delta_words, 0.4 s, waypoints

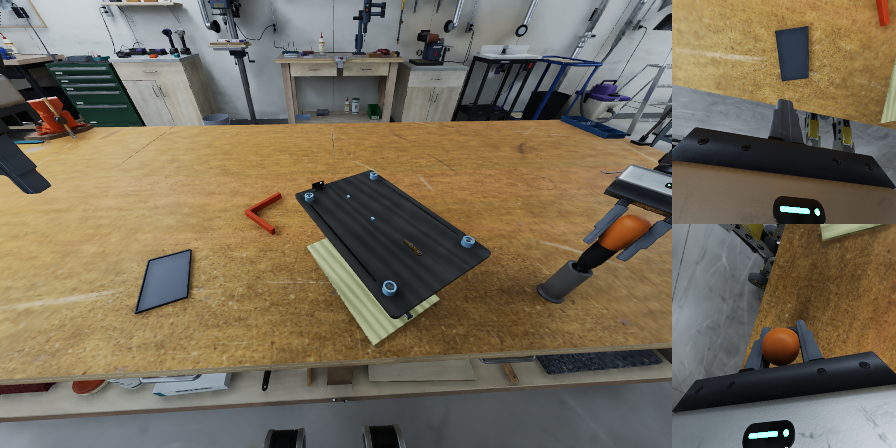R 460 281 256, -41 87 -27, -54 0 84, 34. L -412 162 263, 0 100 0, 100 0 5, 0. Base. Head -2 42. Camera 443, 0 67 74, 100 0 0

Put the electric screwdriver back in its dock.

R down 9 close 9 L right 0 open 1 E500500
